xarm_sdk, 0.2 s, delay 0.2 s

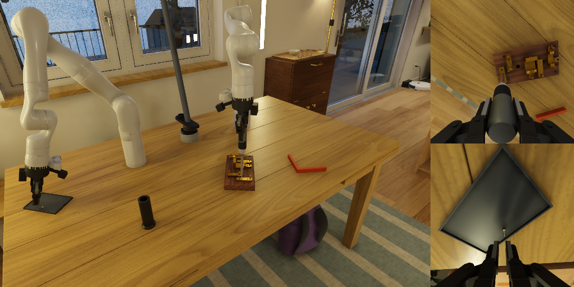R 152 -742 50, -1 -32 -95, 100 -7 2, 10. L 504 -44 244, 2 0 -100, -63 78 -1, 31. Camera 1186 -616 687, -73 49 -48, 57 82 -3
right.set_servo_cartesian([151.6, -741.8, 49.9, 178.9, 18.5, 85.4])
right.set_gripper_position(100)
left.set_servo_cartesian([504.2, -43.7, 243.8, -179.5, 0.9, -140.8])
left.set_gripper_position(308)

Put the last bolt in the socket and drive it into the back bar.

right.set_servo_cartesian([152.7, -742.5, 33.5, 178.9, 18.5, 85.5])
left.set_servo_cartesian([504.7, -44.5, 240.4, -179.6, 0.8, -140.8])
left.set_gripper_position(0)
